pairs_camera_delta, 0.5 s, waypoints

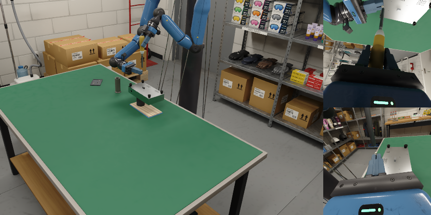R -144 -239 1991, 84 36 -40, -52 36 -78, 2. L -131 -406 1889, -51 86 4, 62 40 -68, 39. Base. Camera 965, 3 -88 -48

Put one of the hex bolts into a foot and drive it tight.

R: position x=+10 y=+3 z=-4 rotation rx=+0.9 ry=-0.3 rz=-3.0 grip=-2 | L: position x=+7 y=+2 z=-4 rotation rx=+0.1 ry=-1.9 rz=-1.1 grip=-39 | base forward=+0 left=+0 turn_left=+0.0
